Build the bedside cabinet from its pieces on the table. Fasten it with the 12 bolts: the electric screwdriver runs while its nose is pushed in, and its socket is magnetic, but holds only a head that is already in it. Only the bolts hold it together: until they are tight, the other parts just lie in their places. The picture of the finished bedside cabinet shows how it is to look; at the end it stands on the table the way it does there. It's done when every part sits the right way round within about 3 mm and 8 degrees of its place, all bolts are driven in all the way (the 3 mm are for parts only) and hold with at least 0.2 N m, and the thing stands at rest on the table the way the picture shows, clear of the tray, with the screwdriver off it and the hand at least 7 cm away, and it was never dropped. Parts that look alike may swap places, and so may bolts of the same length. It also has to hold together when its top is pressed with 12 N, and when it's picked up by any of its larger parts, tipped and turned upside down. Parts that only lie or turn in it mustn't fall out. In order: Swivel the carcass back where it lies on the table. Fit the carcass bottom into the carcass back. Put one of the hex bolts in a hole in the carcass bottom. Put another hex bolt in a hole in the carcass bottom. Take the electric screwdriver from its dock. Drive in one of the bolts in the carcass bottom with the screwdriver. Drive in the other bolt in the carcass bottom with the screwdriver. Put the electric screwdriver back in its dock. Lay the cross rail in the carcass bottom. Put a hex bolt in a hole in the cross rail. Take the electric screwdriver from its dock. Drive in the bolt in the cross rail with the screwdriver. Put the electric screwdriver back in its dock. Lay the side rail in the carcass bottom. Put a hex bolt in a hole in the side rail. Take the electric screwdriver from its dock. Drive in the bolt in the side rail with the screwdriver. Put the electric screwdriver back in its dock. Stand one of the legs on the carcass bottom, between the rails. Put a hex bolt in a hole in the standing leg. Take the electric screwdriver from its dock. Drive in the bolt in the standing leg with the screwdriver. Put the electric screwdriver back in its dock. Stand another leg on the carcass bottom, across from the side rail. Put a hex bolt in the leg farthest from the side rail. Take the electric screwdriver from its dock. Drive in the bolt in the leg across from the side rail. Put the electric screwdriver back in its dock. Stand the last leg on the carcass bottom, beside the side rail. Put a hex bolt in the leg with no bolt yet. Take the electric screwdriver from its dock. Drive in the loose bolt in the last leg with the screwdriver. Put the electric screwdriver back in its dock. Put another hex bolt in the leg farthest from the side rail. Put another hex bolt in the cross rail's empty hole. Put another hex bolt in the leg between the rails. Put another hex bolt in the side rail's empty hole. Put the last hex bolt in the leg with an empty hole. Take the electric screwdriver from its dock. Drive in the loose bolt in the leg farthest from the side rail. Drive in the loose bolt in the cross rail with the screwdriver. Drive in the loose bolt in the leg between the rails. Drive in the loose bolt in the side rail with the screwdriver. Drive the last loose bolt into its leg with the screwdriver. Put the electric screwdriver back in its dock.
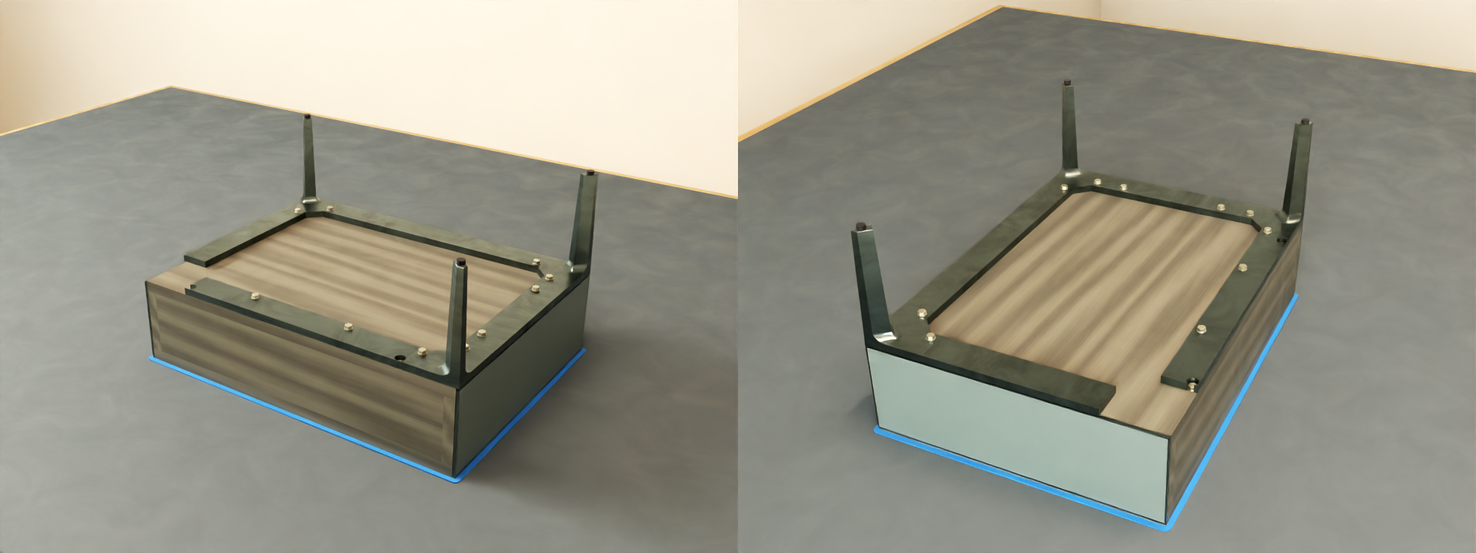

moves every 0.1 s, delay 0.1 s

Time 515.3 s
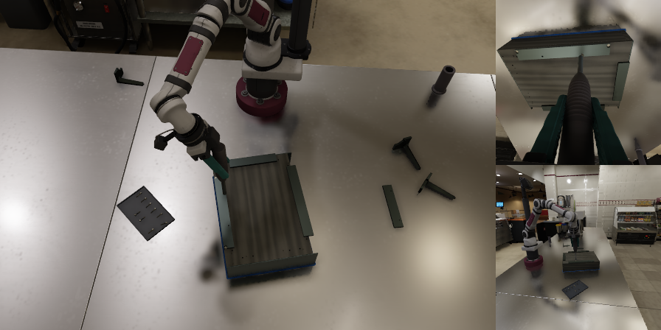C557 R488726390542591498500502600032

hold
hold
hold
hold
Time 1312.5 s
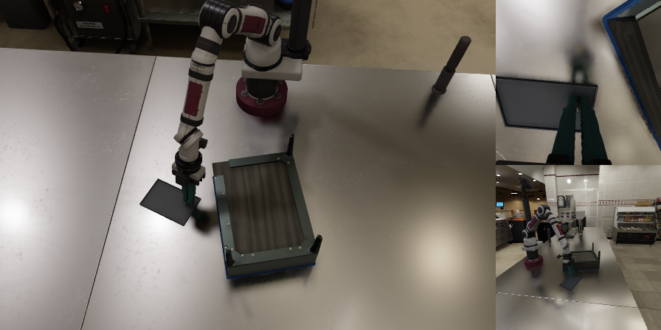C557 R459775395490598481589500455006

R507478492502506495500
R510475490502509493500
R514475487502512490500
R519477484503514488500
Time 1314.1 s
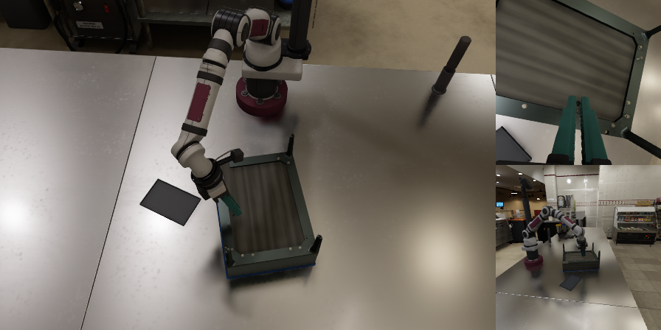C557 R499749373544589490529476407006

R532492486504512484500
R532491486504511484500
R532493487505511484500
R530495489505510484500
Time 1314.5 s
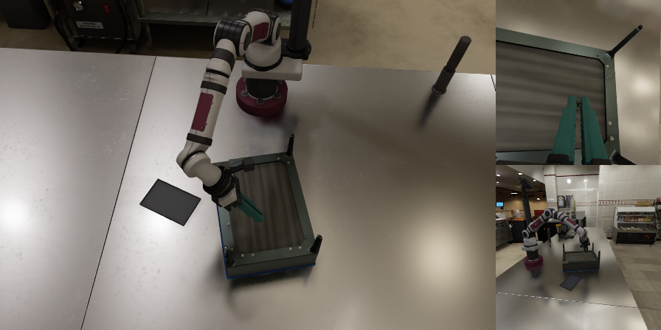C557 R512746367561578487508478403006

R529496489504510483500
R528496488504510483500
R527498490505509483500
R526500492505509483500
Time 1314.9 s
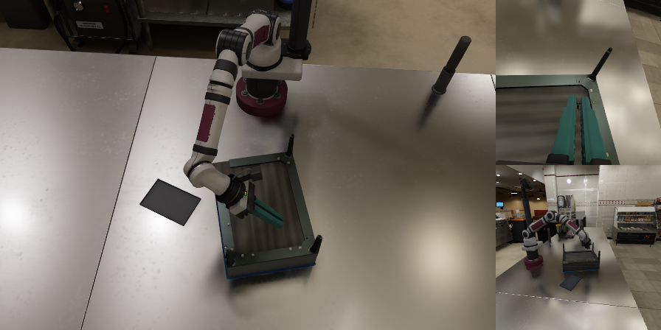C557 R525744362576563483490486402006

R525503495505508482500
R523505496505508482500
R519508497504507484500
R514511498503505487500
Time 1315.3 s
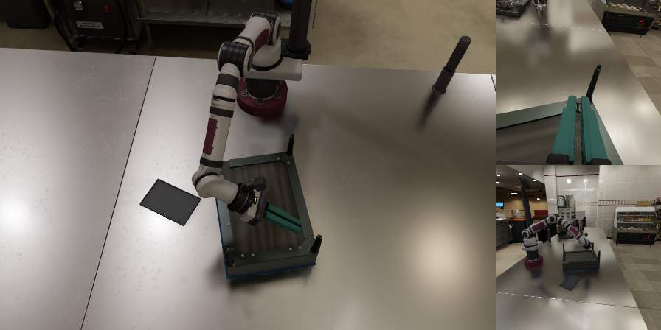C557 R535744360587544478477498403006

R509513499503503491500
R506513499502502494500
R503511500
R502508500500501499500
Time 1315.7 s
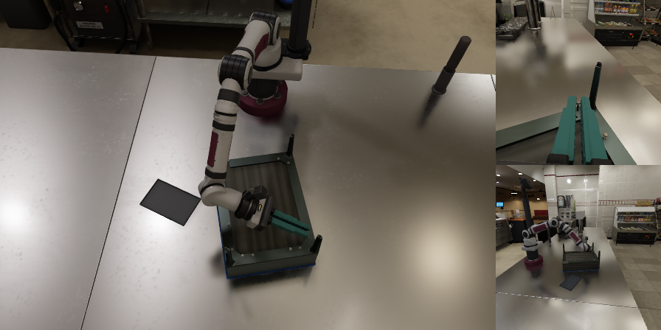C557 R539749360591535476473504404006

hold
hold
hold
hold
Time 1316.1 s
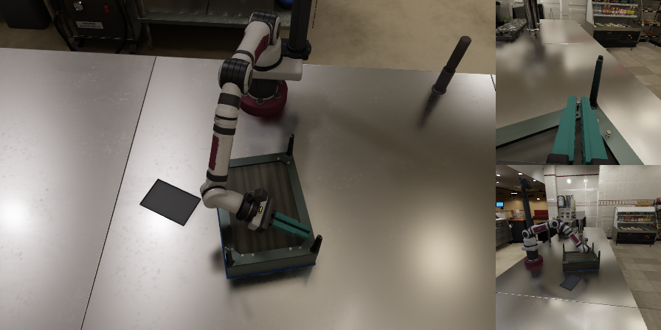C557 R539751360591534475472504404006

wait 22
R499502501
R499504501
R499505500
R500505499
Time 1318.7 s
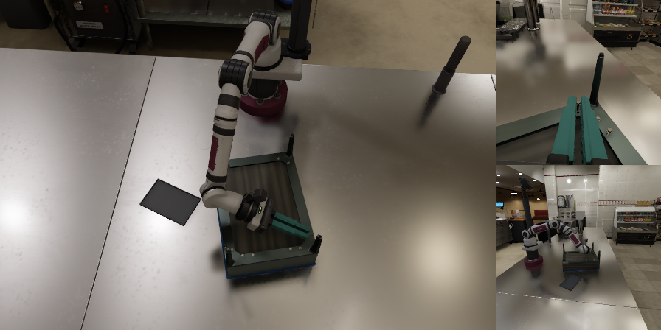C557 R539752360591534475473504404006

R500504500
R501503500
R501503500
hold
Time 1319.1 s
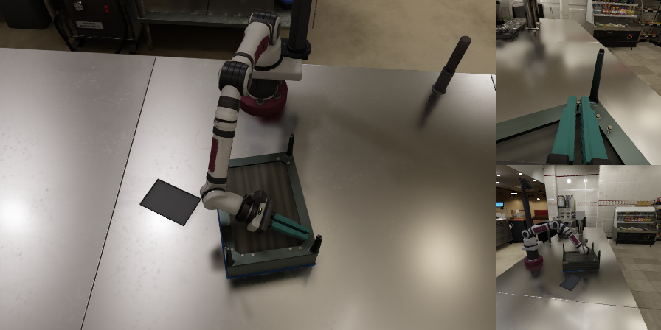C557 R539753360591533475473504404006

R500500500
hold
hold
hold
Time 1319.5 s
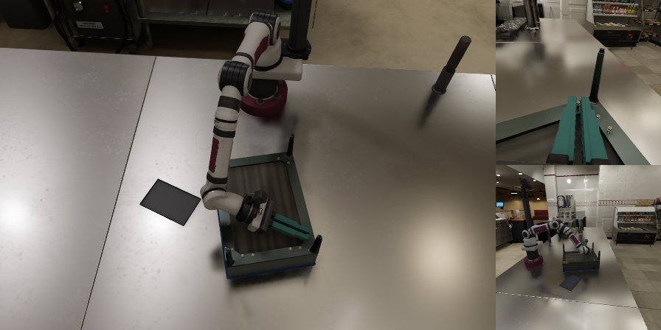C557 R539753360591534475473504404006

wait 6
R500499500
R501498500
R501498500
hold
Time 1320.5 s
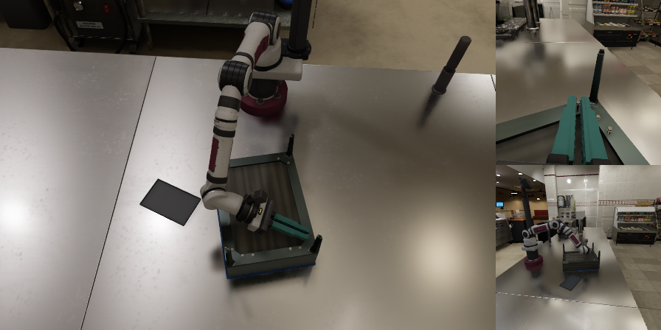C557 R539753360591534475472504404006

hold
R500501500
R500503500
R500503500
R500502500
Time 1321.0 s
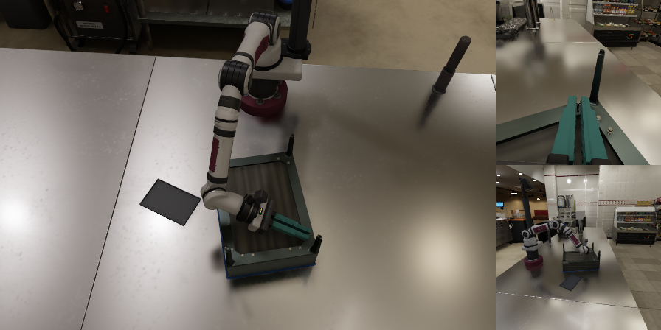C557 R539753360591534475473504404006

R500502500
hold
R500501500
hold
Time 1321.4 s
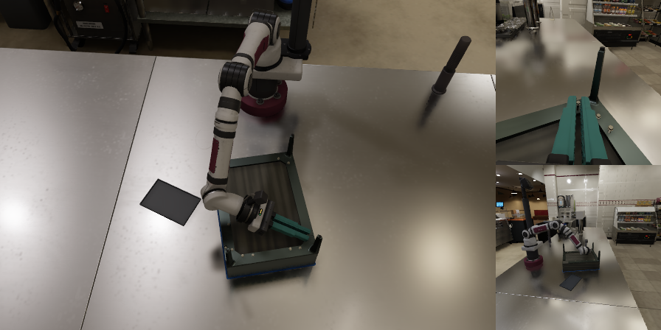C557 R539754360591534475472504404006

hold
R500501500
R500502500
R500503500
R500504500
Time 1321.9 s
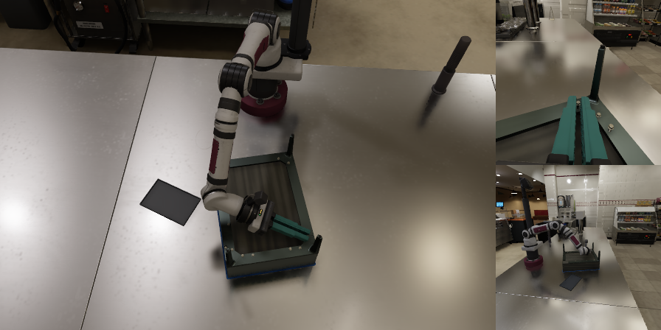C557 R539755360591534475472504404006

hold
hold
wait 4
R500500500500500500515
R500500500500500500507
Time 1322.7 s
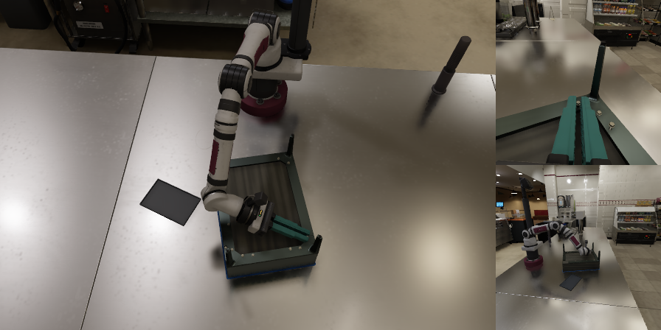C557 R539756360591534475473504404006

hold
hold
hold
hold
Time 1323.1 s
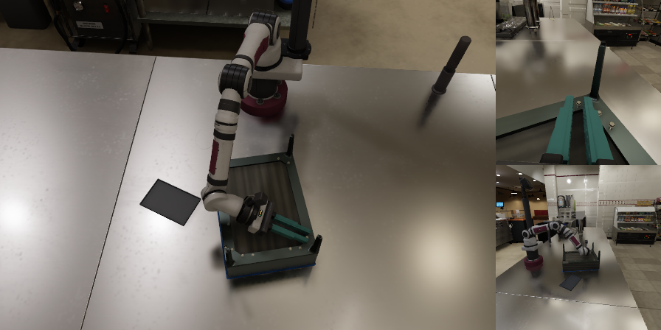C557 R539756360591534475473504404013

hold
hold
hold
hold
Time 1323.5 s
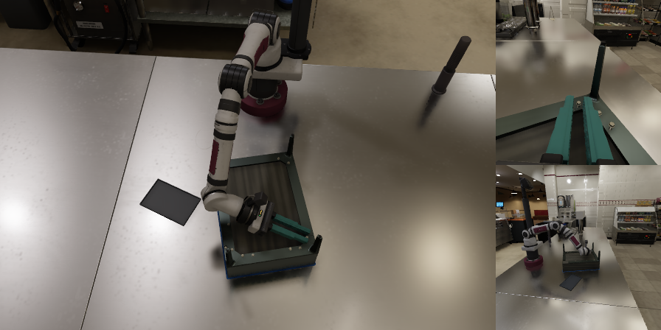C557 R539756360591534475473504404013

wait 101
R500499500
R500496501
R502492501
R505487502500499501500
R509484505500497501500
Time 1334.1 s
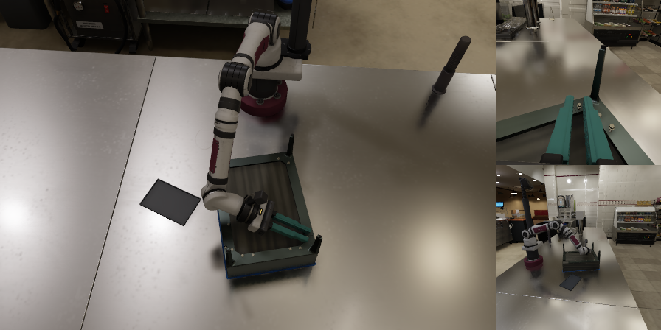C557 R540753360591534475472504404013

R516481510499494503500
R524481516498490504500
R534482522498487506500
R540484526498484507500
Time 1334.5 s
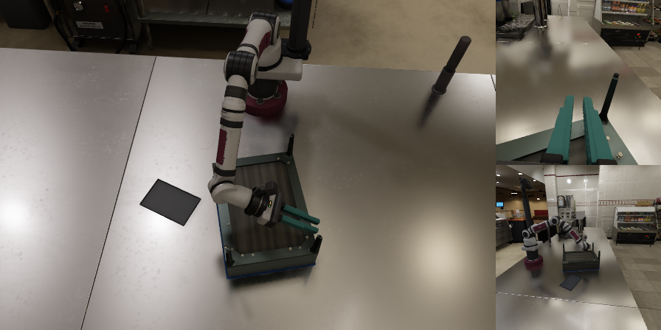C557 R547746365591538484482501402013

R540484528497483508500
R538485529496482508500
R537486530496482508500
R535488530496482507500
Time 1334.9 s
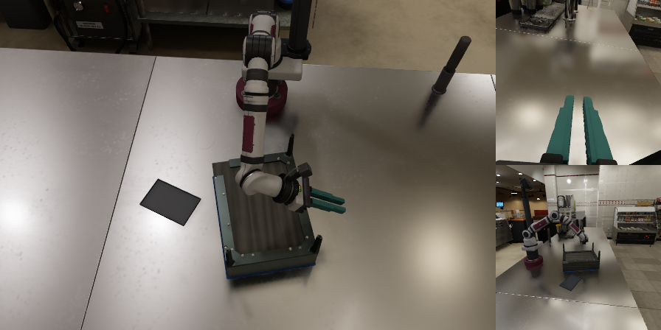C557 R562740375588547500502496400013

R532491530496482507500
R530493531495482507500
R529492531495482507500
R528491532495483507500
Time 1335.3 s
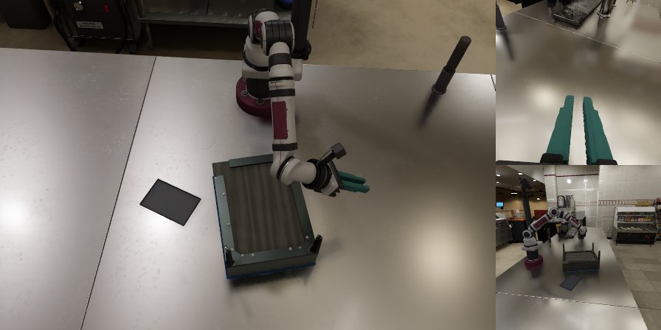C557 R577736389579558519531490405013

R527492533494483507500
R525494532494483507500
R523495530493483506500
R521495529493483506500
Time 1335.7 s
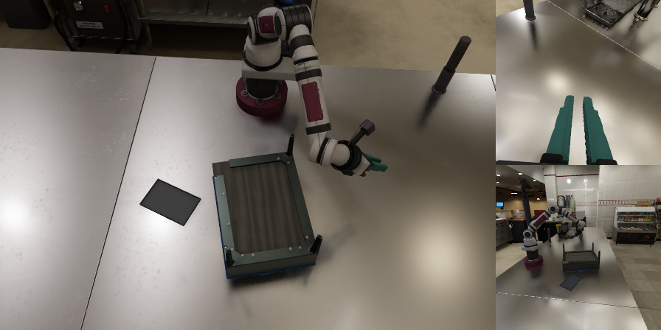C557 R588733402566568531553487416013

R520496530493483506500
R519496529493483505539
R519496528493483505500
R520496527492483505500
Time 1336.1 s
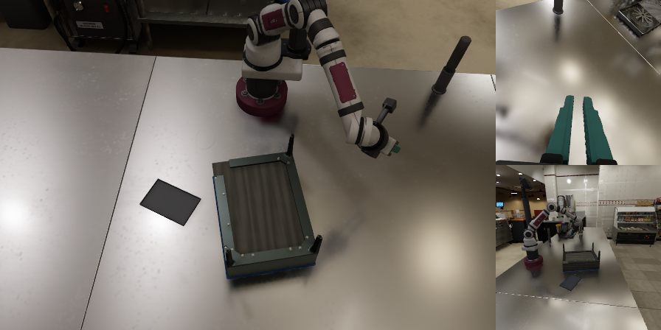C557 R595731413553576537571484431013

R520497527492483504500
R519498526491484503500
R519499526491484503500
R519499525491484503500
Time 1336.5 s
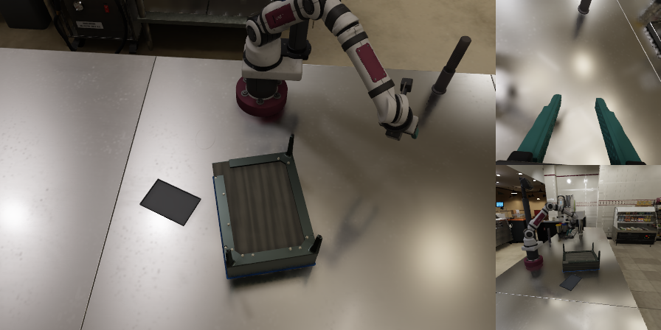C557 R604730426537585537588481455052

R519497524491484503500
R518495525491484503500
R517493525491484502500
R516493526491484501500
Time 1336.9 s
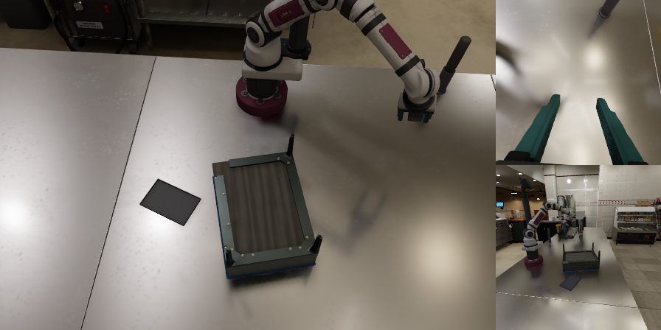C557 R611729435526591533595481477052

R516494527490484501500
R517494527490484501500
R517495526490484500500
R518496525490484500500
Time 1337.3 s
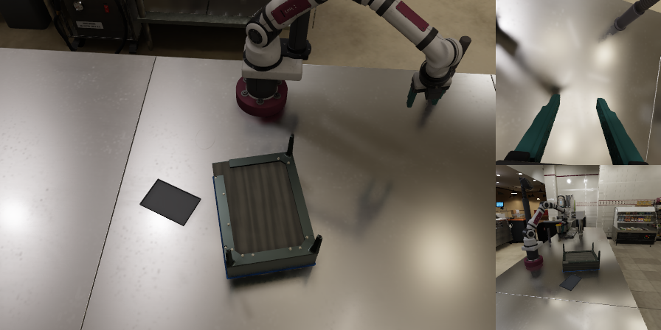C557 R619726447516596523598482505052

R518497526490484499500
R518497527491484499500
R518496528491484498500
R518495528490484498500
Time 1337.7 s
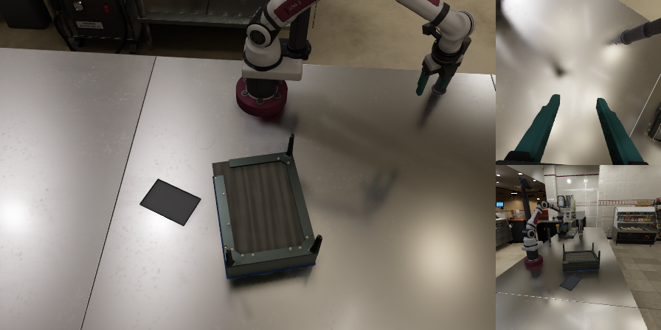C557 R627724458512598513594484531052

R519495529490484497500
R520495530490484497500
R520496531490484497500
R519496533491484496500
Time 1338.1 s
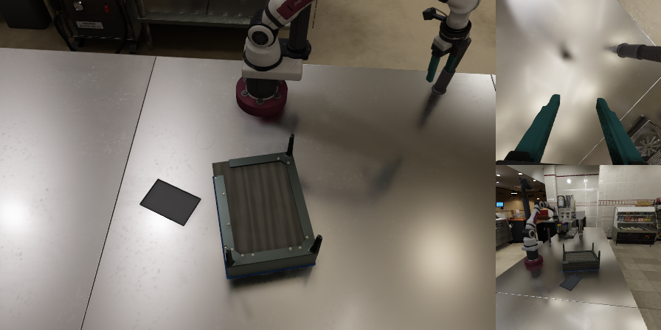C557 R635722470514599500583488554052

R519497534491484495500
R520497535491484495500
R520498536491485495500
R519498538491484494500
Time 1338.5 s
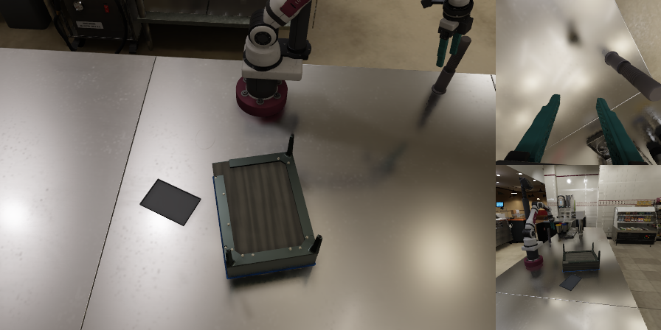C557 R642721483520598492570492571052

R519499539491484494500
R519501539492485494500
R519506535494487494500
R518511528495489495500
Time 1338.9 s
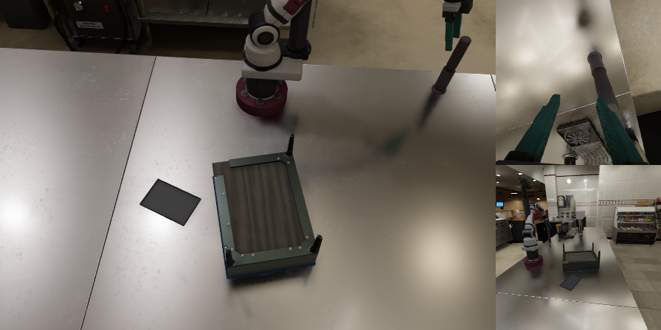C557 R650721499530594484552498585052

R515515519496492496500
R512517510498495497500
R509516503
R506513498
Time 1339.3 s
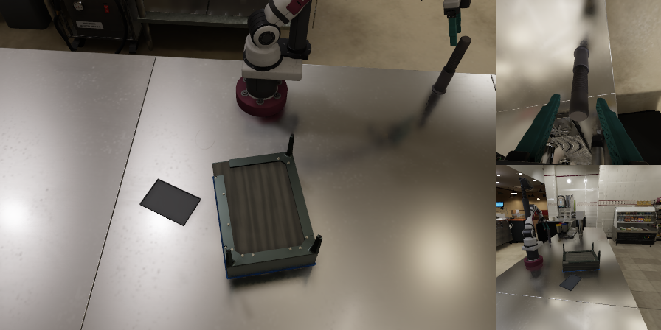C557 R656727508537591483541501591052

hold
R501502499
hold
hold
hold
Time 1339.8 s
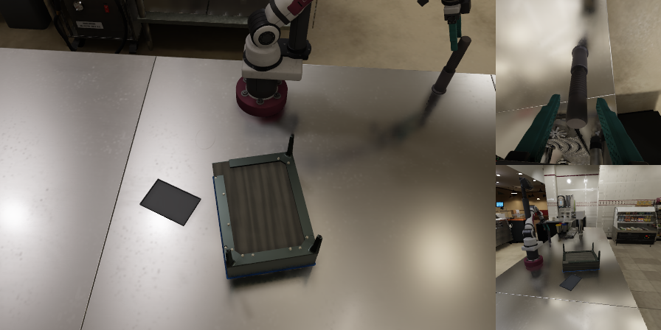C557 R658730507538591483541500591052

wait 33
R501502500
R503508499
R506516497
R511525494
R513530492
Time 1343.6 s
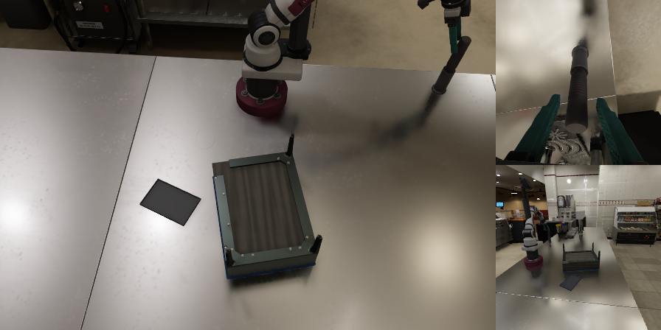C557 R659733507537591483541500591052

R512529493
R509524496
R506516498
R503509499
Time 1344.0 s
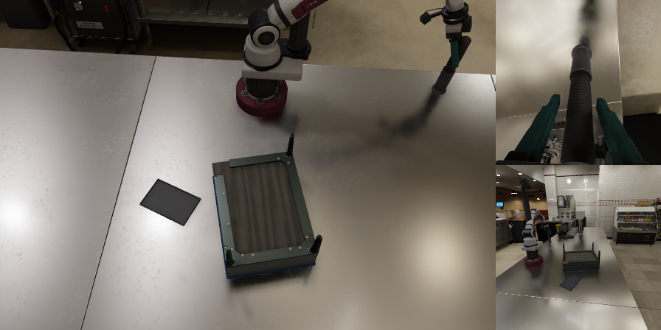C557 R664746504537591483541500591052

R502503500
hold
hold
R500500500500500500460
R500500500500500500460
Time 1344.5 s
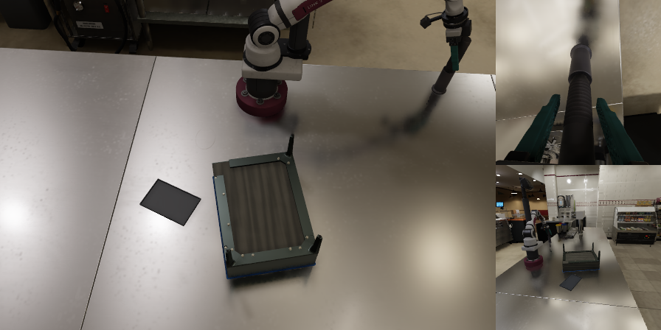C557 R665747504538591483541500591052

R500500500500500500460
R500500500500500500460
R500500500500500500468
hold
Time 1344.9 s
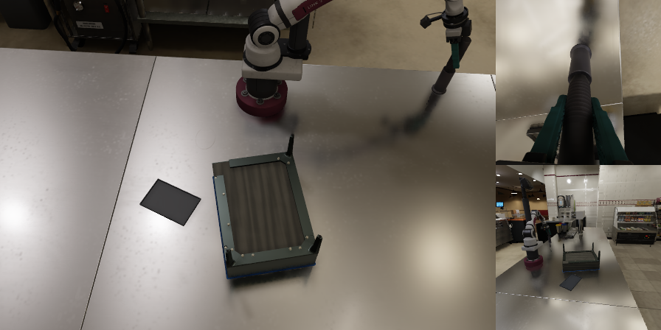C557 R665747504538591483541500591032

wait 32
R500499499
R499497500
R499493500
R499487500
R500480500
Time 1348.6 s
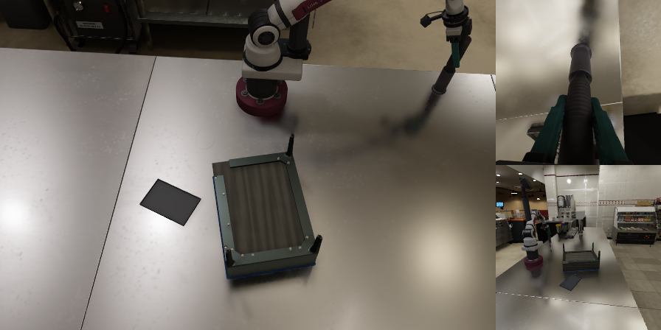C557 R665745504538591483541500591032

R500472500
R500465500
R500459500
R500457497500501500500
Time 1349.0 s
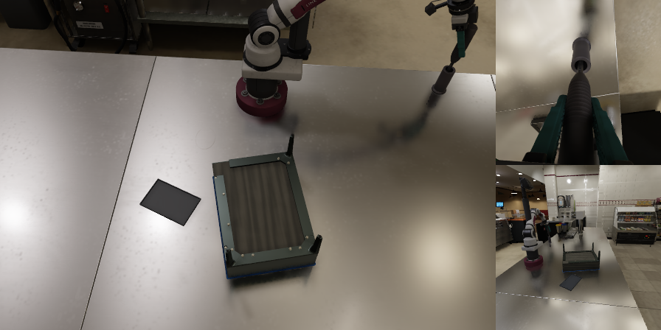C557 R664733504538591483541500591032

R500459490500503500500
R500466481500506500500
R499475469500509500500
R497483459500512501500
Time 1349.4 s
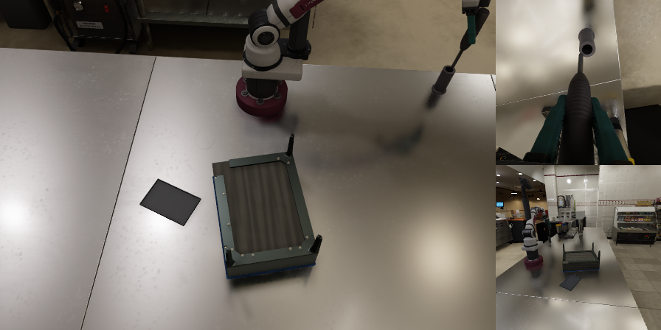C557 R664718498536591481546500589032

R495489451500514501500
R492493446499515501500
R489495445499516500500
R487495447500516500500
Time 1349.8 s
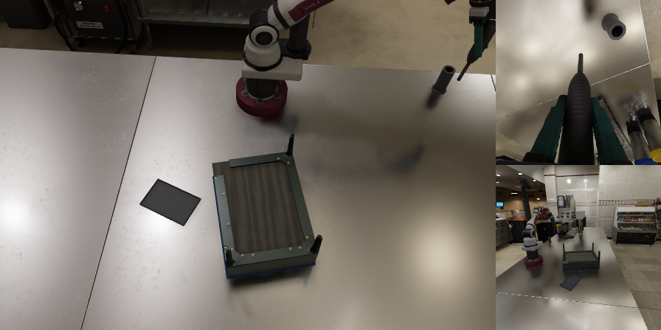C557 R662714478531592475563500578032

R484496448500515501500
R481496449500515501500
R477495449499516500500
R474495450499516500500
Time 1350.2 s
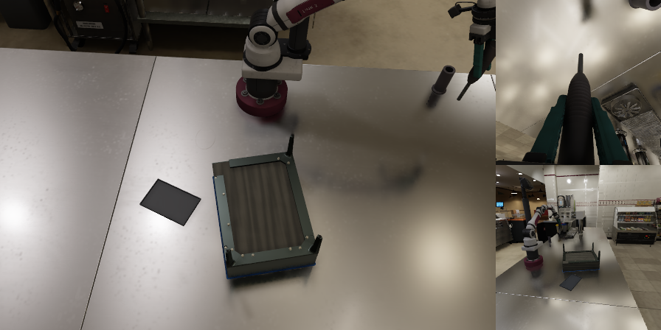C557 R653712454524592469580500560032

R471496453500516501500
R468497457500516501500
R464498458499516501500
R460499459499515501500
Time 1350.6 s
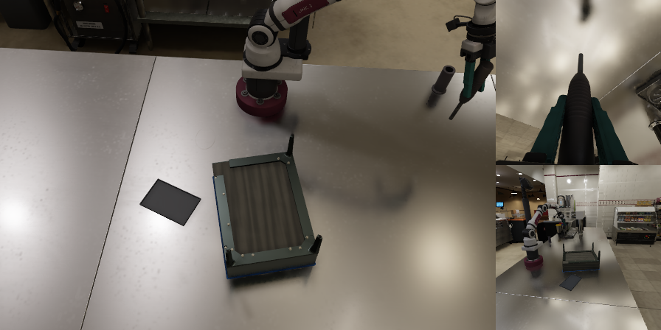C557 R640711435516592464591500541032

R458499463500515501500
R458499466500516501500
R457499467500516501500
R454499468499516501500
